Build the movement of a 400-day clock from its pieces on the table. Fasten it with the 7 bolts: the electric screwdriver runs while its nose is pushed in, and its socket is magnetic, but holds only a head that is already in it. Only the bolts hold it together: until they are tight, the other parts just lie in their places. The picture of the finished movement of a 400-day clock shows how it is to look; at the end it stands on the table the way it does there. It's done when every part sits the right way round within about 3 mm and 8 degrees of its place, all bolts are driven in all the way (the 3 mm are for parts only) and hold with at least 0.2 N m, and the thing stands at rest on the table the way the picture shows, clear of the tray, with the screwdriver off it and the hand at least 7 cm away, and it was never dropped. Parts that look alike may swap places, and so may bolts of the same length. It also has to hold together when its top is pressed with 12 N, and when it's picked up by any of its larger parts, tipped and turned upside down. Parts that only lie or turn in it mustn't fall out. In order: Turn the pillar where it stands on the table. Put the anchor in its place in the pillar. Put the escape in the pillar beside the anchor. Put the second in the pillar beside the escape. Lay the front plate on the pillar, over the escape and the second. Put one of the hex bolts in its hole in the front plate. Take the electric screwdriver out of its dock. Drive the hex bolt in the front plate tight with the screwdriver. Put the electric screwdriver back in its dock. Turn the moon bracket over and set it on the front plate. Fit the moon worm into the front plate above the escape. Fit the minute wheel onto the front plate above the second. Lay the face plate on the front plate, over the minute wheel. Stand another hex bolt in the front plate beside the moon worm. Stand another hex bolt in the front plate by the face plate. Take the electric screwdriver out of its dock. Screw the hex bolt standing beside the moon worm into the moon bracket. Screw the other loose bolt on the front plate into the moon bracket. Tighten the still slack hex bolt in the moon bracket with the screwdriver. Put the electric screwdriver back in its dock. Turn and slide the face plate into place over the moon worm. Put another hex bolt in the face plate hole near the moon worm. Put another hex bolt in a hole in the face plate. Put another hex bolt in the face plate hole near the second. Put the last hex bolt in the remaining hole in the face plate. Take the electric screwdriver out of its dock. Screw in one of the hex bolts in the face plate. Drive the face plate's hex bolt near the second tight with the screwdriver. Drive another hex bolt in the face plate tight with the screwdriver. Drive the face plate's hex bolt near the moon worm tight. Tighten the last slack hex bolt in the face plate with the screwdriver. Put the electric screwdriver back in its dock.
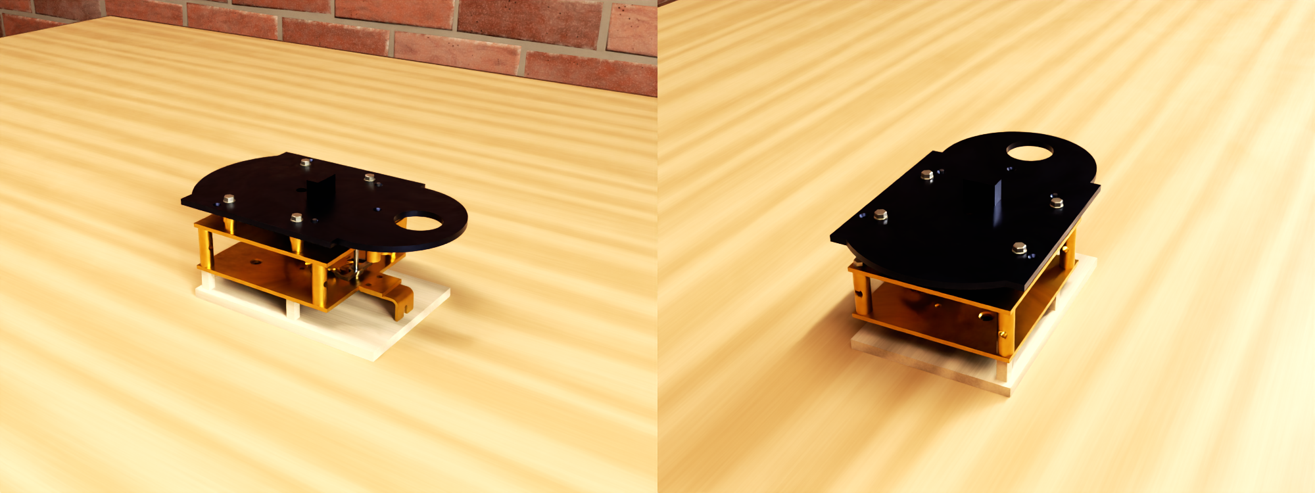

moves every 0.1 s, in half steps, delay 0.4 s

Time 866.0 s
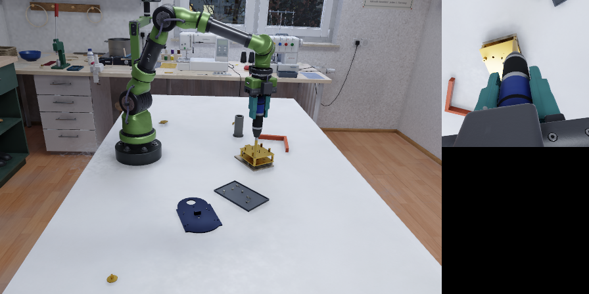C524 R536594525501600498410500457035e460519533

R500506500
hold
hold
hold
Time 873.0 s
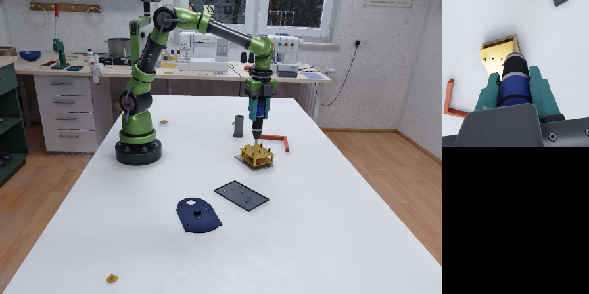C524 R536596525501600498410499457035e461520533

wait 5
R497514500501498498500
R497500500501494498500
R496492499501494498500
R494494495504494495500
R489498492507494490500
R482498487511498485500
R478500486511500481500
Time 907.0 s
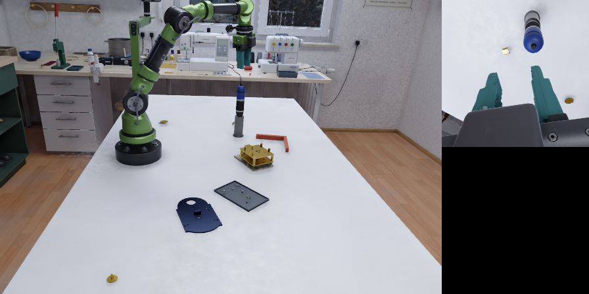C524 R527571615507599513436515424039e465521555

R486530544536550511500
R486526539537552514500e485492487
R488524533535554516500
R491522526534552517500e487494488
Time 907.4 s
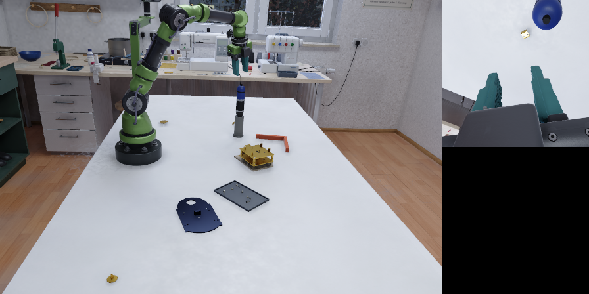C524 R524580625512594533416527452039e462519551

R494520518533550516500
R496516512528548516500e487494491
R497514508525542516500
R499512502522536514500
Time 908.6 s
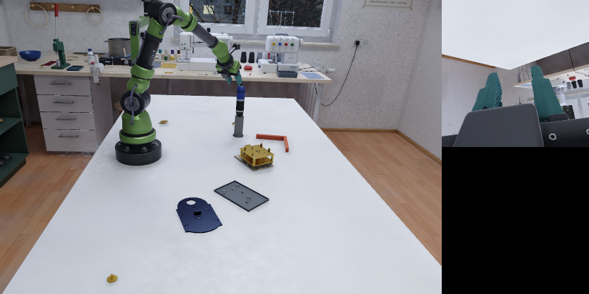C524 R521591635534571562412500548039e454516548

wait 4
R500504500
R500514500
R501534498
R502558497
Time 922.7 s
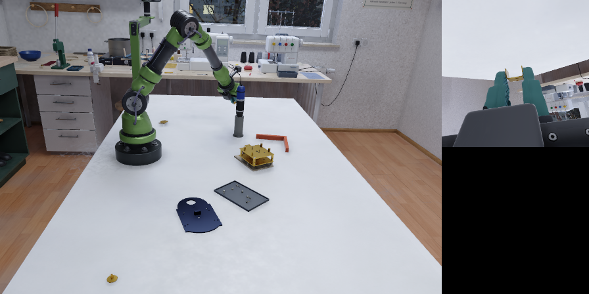C524 R524609640534570562413499549020e468523553

R500464500
R500484500
hold
hold
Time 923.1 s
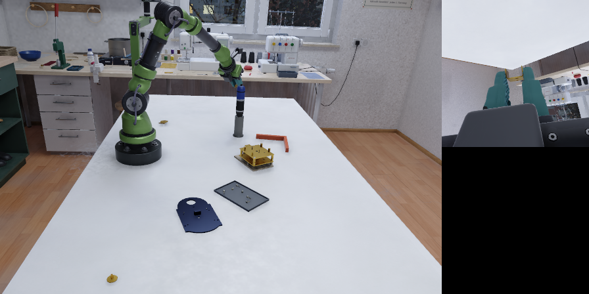C524 R524592640534571562413499549020e457518552

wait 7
R500500500500498500500
R498500499499494502500
R497498498496490502500
R495498496496486502500
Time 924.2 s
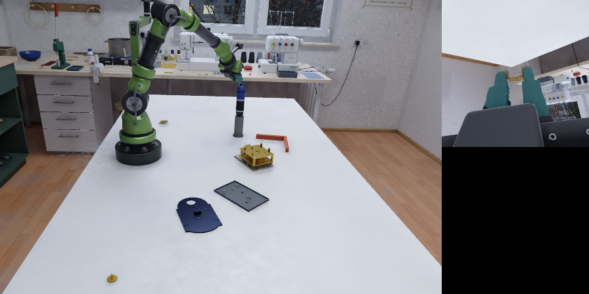C524 R524590640534570562413499549020e456517552

R492500497496480502500
R492500494493476503500
R490498493492472504500
R489498492492468504500
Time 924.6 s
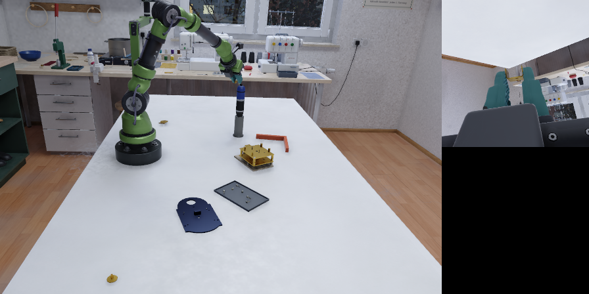C524 R523590640530572563410499544020e458518551

R489496487490464503500e520508500
R488496486489460502500
R487496483487456501500e521512508
R488496479486452499500
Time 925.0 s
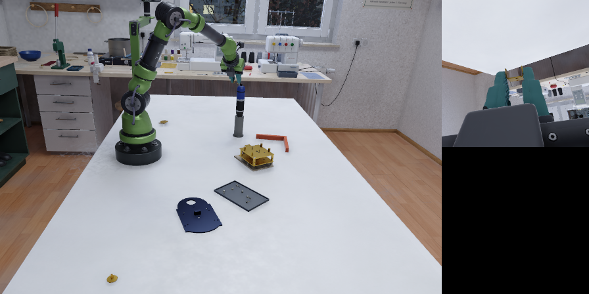C524 R521590638516576563404499526020e462519548

R486494478487448498500e525514513
R489494475485446497500
R490492470484442495500e526518519
R489492465483438493500
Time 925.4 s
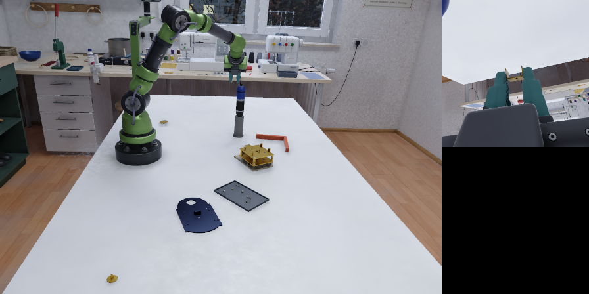C524 R519589635496581558400499495020e467522550

R487490463484434491500
R491488461485432489500e515512521
R494488461487434488500
R494486461489436485500
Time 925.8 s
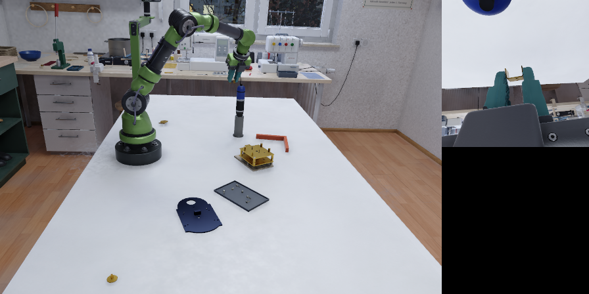C524 R516587629478588543411499455020e472525553

R495484459492436484500
R495482459492436484500e483488507
R497480460495438484500
R497478460496440482500
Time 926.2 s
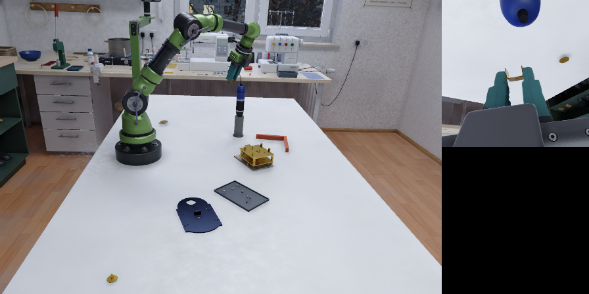C524 R514585620470593519443499418020e474527556

R497478460499442482500e460476491
R496476465500444483500
R496476468502448484500
R495476469503454485500
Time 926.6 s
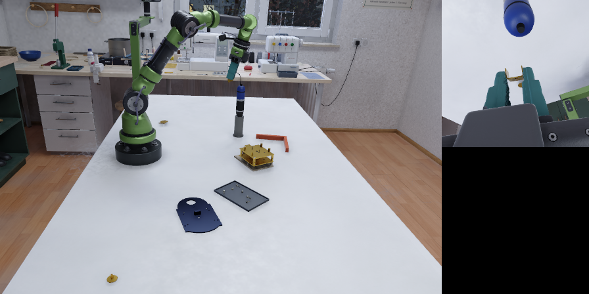C524 R514580611478597502487499401020e469524556

R497478473504460488500e454480489
R496482478504466491500
R495484484503472492500
R498486486503480492500
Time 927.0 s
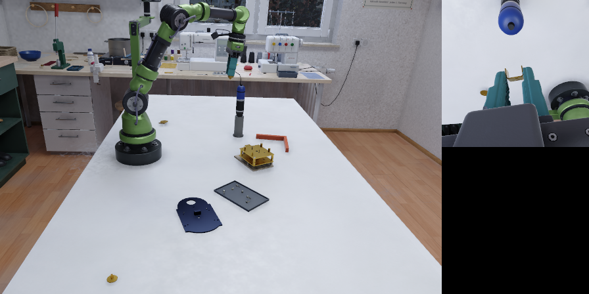C524 R513575603491600496527499404020e459518553

R497490490504484495500
R497494493501490498500
hold
R500498500
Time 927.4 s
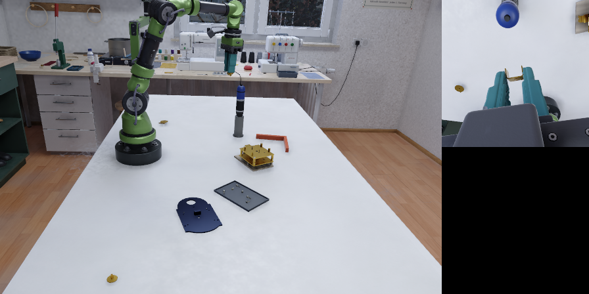C524 R512571599499600498549499413020e452516551

R500500500500500500500
hold
hold
hold
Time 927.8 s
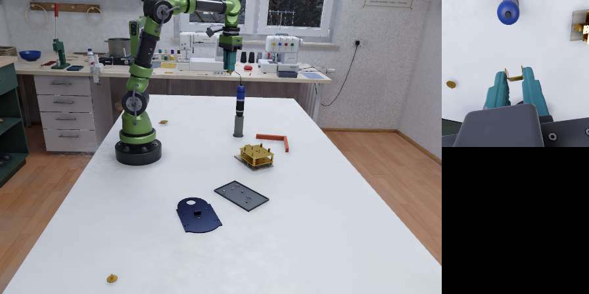C524 R512570598501600499554499416020e450515550

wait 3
R500530500
R498570499
R500566497
R501528498
R500504500
hold
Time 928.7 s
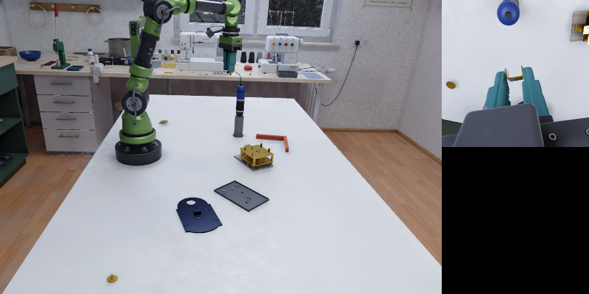C524 R512575598501600499554499416020e451515550

hold
hold
hold
hold
hold
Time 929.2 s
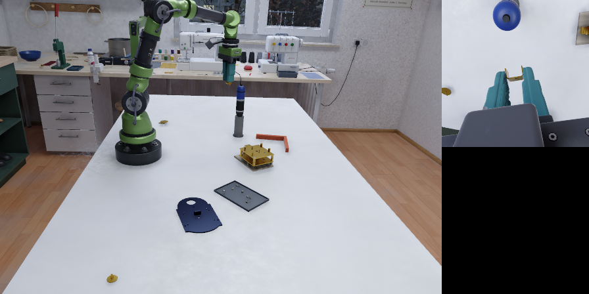C524 R511581597501600499554499416020e451515550

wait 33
R501504498501498498500
R507512497504496495500
R512524494506494492500
R519540491509490487500
R525558486514484481500
R534578480519480477500
R540592479523478475500
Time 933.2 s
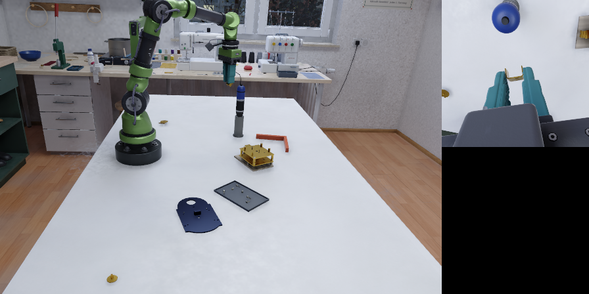C524 R513584597504600502557499418020e450515550

R540594479526476474500
R538590478527474473500
R538586478528476476500
R536584477526476477500
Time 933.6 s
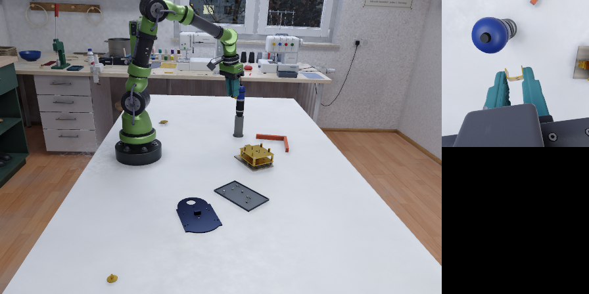C524 R520600593518597517568500426020e448514547

R534584477526478477500
R531578481527478480500
R525566486525480483500
R520554490522484486500
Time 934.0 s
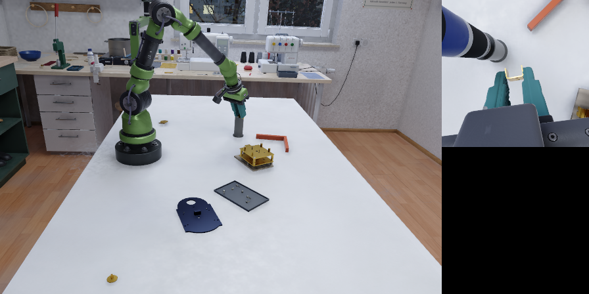C524 R528620588530587540580500440020e460518538

R515538493517490490500
R508522496509494494500
R504510498
hold
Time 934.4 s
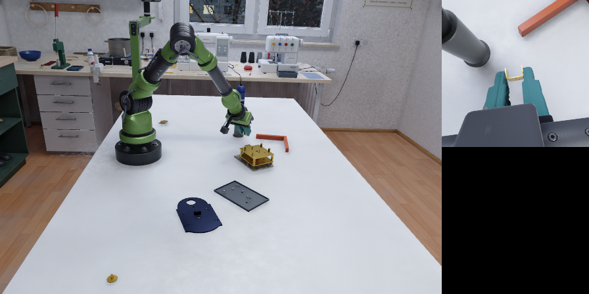C524 R533635585533574559588499452020e476538510

hold
hold
hold
hold
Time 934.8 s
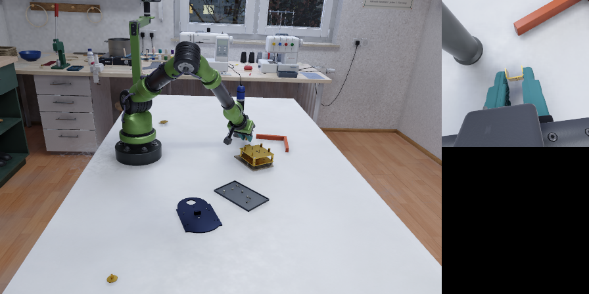C524 R535638584533571563589499455020e479545505

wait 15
R500504500
R500512500
R500516500
R497516500
R497512500
hold
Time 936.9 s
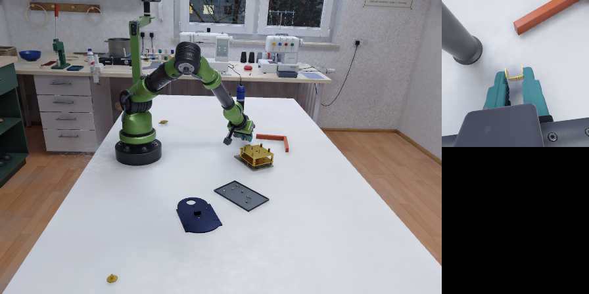C524 R535639584533571563589499454020e479545505

hold
hold
hold
hold
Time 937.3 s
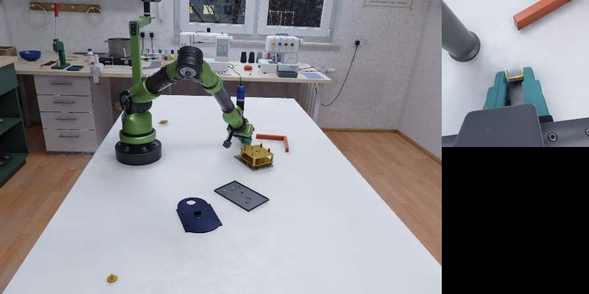C524 R534641584533571563589499454020e480547504

hold
hold
hold
hold
hold
hold
hold
R500500500500500500510
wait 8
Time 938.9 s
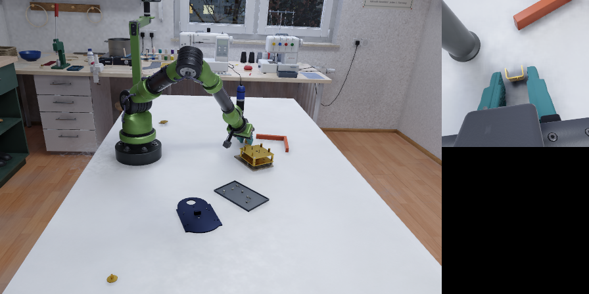C524 R534641584533571563589499454030e480547504

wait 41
R500498497
R499496494
R496488492
R494482491500500500505
R494474491496500502500
R496472495488500506507
R500486503473500513500
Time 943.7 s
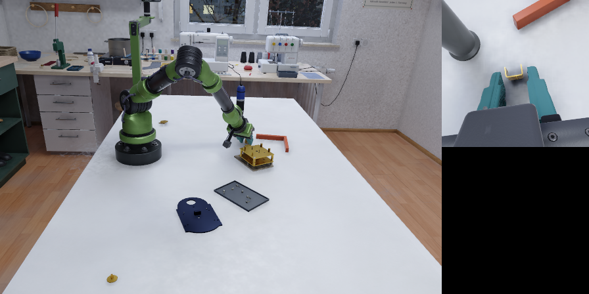C524 R534640583533571563589499454030e479546503

R503498510460500521500e499424648
R505498511454500523500e498444652
R504496508452500525500
R505496506454500523500e505492605
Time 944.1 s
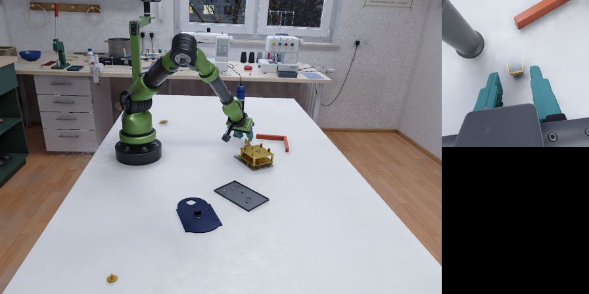C524 R533636582529578555589499455037e476535515

R504496505459500519505
R500498503469500515500
R500498503481500509500
R500500503489500505500
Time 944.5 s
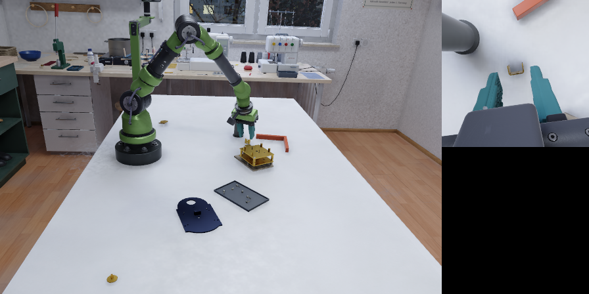C524 R534635584513596525589499455037e476527543

R499502502496500502504
R500502500500500500497
hold
hold
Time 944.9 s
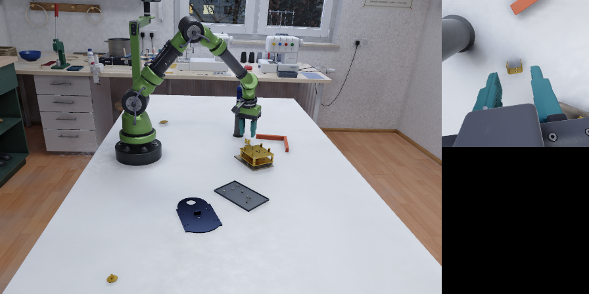C524 R534634585506599508589499455042e478529551

hold
hold
hold
hold
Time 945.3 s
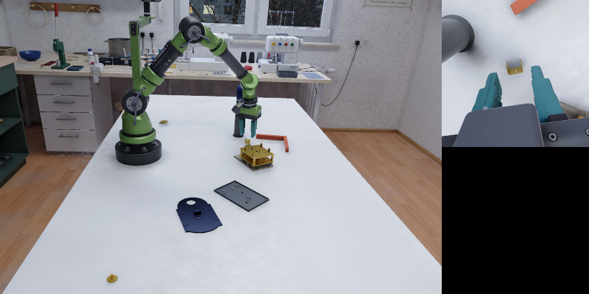C524 R534634585506599508589499455039e478529551

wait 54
R500504500500498500497
R500516503
R500524503500500503500
R500524503
R500524503500500500497
R500522503
R500516500500500500497
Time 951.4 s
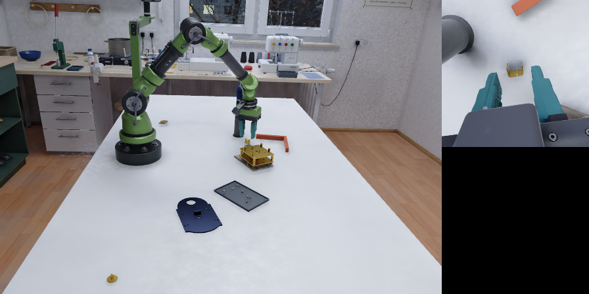C524 R535637585505600508590499456036e480531551

hold
hold
R500500500500502500497
hold
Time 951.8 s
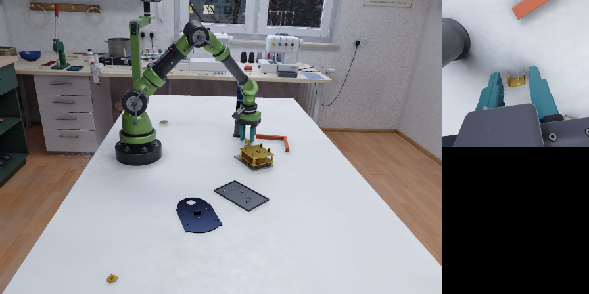C524 R535642586505600509590500456030e482533552

R500500500500500500497
hold
R500500500500500500497
hold
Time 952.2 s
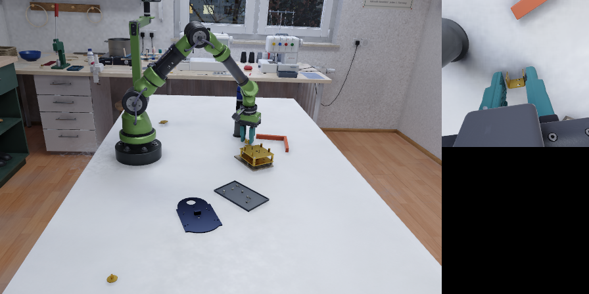C524 R535642586505600509589500455027e482533552

R500500500500500500497
hold
hold
hold
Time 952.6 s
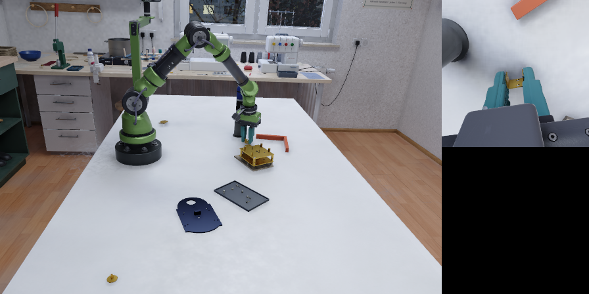C524 R535642585505600509589500455020e482533552

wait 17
R500496500
R500482500
R500472500
hold
R498500499
hold
hold
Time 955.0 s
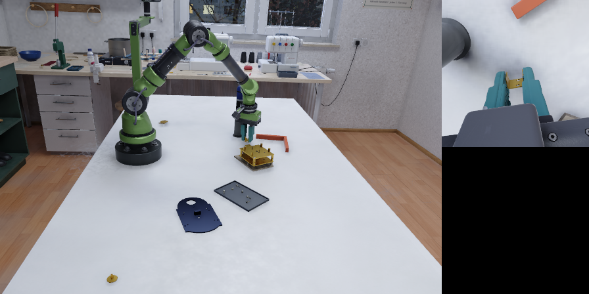C524 R535639585505600509589499455020e481531552

hold
hold
hold
hold
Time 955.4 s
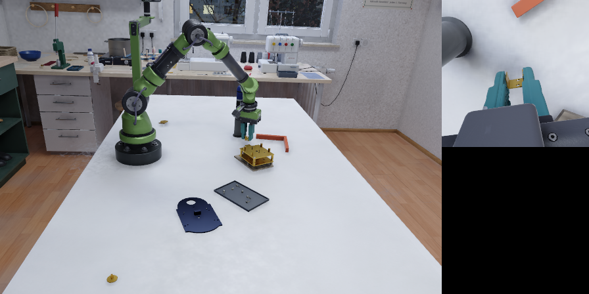C524 R534639585505600509589500455020e480531552

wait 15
R500504500
R500510500
R500516500
R503518500
R503514500
R501506498
hold
hold
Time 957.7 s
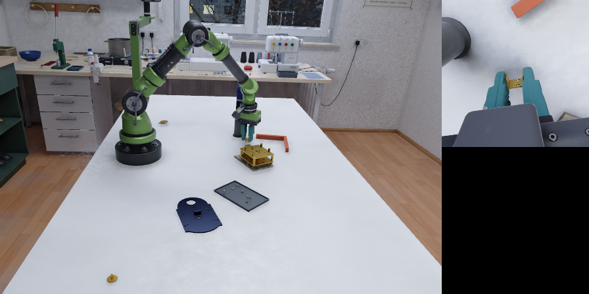C524 R535641585505600509589500455020e482533552

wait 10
R500504500500500500510
hold
hold
hold
hold
hold
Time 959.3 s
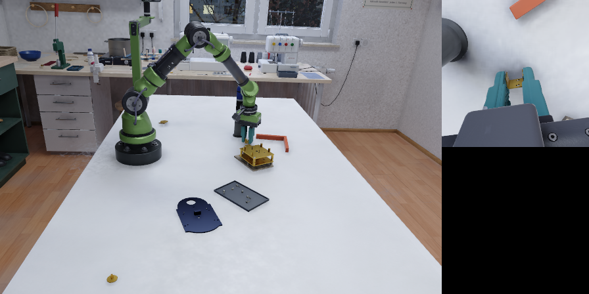C524 R535642585505600509589500455020e482533552

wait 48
R500494500
R500484497
R500472497500500500503
R498466499
R498468499500500500509
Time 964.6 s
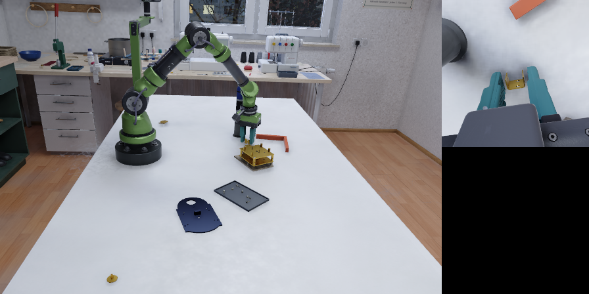C524 R535643585505600509589500455030e482533552

R498478499
R498490499
hold
hold
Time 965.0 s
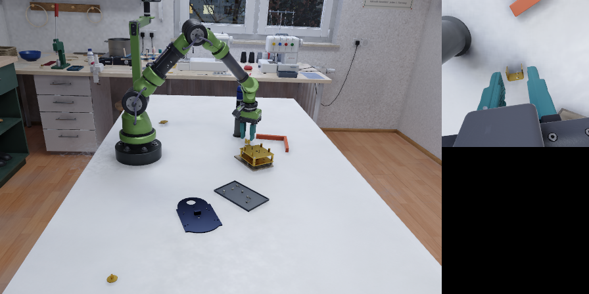C524 R535636585505599509589500455030e479530551

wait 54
R500504500500500500497
R500514503
R500524503498500499500
R502526504
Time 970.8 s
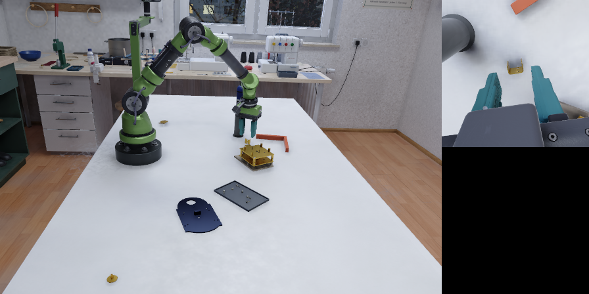C524 R534634585505600509589500455039e478529551

R502524504500498500497
R502520501
R500514500500500500497
R500508500
